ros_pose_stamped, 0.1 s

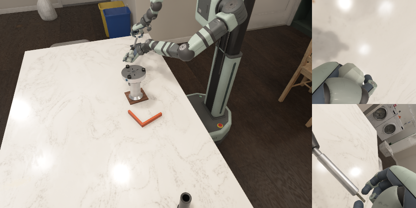R 483 -218 912, -1 -14 -99, 90 -43 6, 6, tips 15 26 90, 15 53 92, 5 36 62, -8 34 55. L 619 -76 870, 95 -29 7, -3 13 99, 0, tips 31 -52 87, 17 -31 65, 5 -27 62, -7 -23 59. Base. Camera 745 1123 1613, -20 -68 -70, -96 29 -1
right_pose: {position: {x: 0.4826, y: -0.2176, z: 0.9120}, orientation: {x: 0.844, y: 0.532, z: -0.040, w: 0.059}}
right_gripper: {position: 0.0060}
right_thumb: {thumb_x: 0.0147, thumb_y: 0.0259, thumb_z: 0.0903}
right_index: {index_x: 0.0147, index_y: 0.0528, index_z: 0.0915}
right_middle: {middle_x: 0.0054, middle_y: 0.0361, middle_z: 0.0619}
right_ring: {ring_x: -0.0082, ring_y: 0.0337, ring_z: 0.0552}
left_pose: {position: {x: 0.6188, y: -0.0762, z: 0.8696}, orientation: {x: 0.524, y: 0.437, z: 0.400, w: 0.612}}
left_gripper: {position: 0.0000}
left_thumb: {thumb_x: 0.0313, thumb_y: -0.0523, thumb_z: 0.0868}
left_index: {index_x: 0.0169, index_y: -0.0308, index_z: 0.0654}
left_middle: {middle_x: 0.0046, middle_y: -0.0268, middle_z: 0.0621}
left_ring: {ring_x: -0.0071, ring_y: -0.0234, ring_z: 0.0588}
base: {forward: 0.0000, left: 0.0000, turn_left: 0.000}

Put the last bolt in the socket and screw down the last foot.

right_pose: {position: {x: 0.4826, y: -0.2176, z: 0.9141}, orientation: {x: 0.844, y: 0.532, z: -0.040, w: 0.059}}
right_gripper: {position: 0.0056}
right_thumb: {thumb_x: 0.0148, thumb_y: 0.0259, thumb_z: 0.0903}
right_index: {index_x: 0.0148, index_y: 0.0522, index_z: 0.0914}
right_middle: {middle_x: 0.0053, middle_y: 0.0366, middle_z: 0.0620}
right_ring: {ring_x: -0.0082, ring_y: 0.0334, ring_z: 0.0553}
left_pose: {position: {x: 0.6201, y: -0.0736, z: 0.8704}, orientation: {x: 0.525, y: 0.439, z: 0.398, w: 0.611}}
left_thumb: {thumb_x: 0.0282, thumb_y: -0.0631, thumb_z: 0.0807}
left_index: {index_x: 0.0173, index_y: -0.0358, index_z: 0.0424}
left_middle: {middle_x: 0.0049, middle_y: -0.0380, middle_z: 0.0443}
left_ring: {ring_x: -0.0078, ring_y: -0.0343, ring_z: 0.0407}
